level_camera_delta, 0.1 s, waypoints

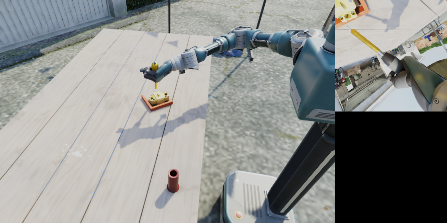R -121 541 852, -96 -11 28, -29 50 -82, 0, tips 10 51 119, 20 37 118, 7 40 72, -10 40 71, -22 38 68. Base. Camera 1538, 0 69 73, 100 1 0

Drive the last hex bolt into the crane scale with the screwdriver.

R498498568469518501501t509521489i502490492m500501497r500500496l501501491 B500500500
